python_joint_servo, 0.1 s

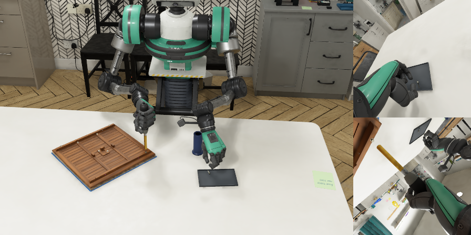R joints 25 23 -32 112 -11 -38 -60, 622 -107 193, 93 -36 -1, 35 91 -21, 0, tips 36 65 102, 20 38 69, 5 36 70, -9 30 67, -21 28 67. L joints 44 14 -30 80 -1 -83 55, 634 176 40, 1 -2 -100, -87 -50 0, 3, tips 18 -34 106, 18 -60 107, 7 -43 74, -10 -40 66, -21 -39 59. Torso joints 232. Base. Camera 1855 156 1027, -84 -7 -53, -9 100 0
right.servo_j([0.437, 0.401, -0.559, 1.946, -0.200, -0.664, -1.053])
right.gripper.move(0.000)
right.move_thumb(0.036, 0.065, 0.102)
right.move_index(0.020, 0.038, 0.069)
right.move_middle(0.005, 0.036, 0.070)
right.move_ring(-0.009, 0.030, 0.067)
right.move_little(-0.021, 0.028, 0.067)
left.servo_j([0.767, 0.241, -0.527, 1.396, -0.017, -1.453, 0.964])
left.gripper.move(0.003)
left.move_thumb(0.018, -0.034, 0.106)
left.move_index(0.018, -0.060, 0.107)
left.move_middle(0.007, -0.043, 0.074)
left.move_ring(-0.010, -0.040, 0.066)
left.move_little(-0.021, -0.039, 0.059)
torso.move(0.232)
base.move(0.000, 0.000, 0.000)

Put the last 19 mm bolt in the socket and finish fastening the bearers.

right.servo_j([0.441, 0.403, -0.560, 1.949, -0.192, -0.672, -1.055])
right.move_thumb(0.034, 0.073, 0.098)
right.move_index(0.021, 0.045, 0.054)
right.move_middle(0.006, 0.043, 0.052)
right.move_ring(-0.011, 0.042, 0.050)
right.move_little(-0.024, 0.040, 0.049)
left.servo_j([0.812, 0.208, -0.571, 1.332, -0.078, -1.541, 1.136])
left.move_index(0.018, -0.059, 0.107)
left.move_ring(-0.010, -0.040, 0.065)
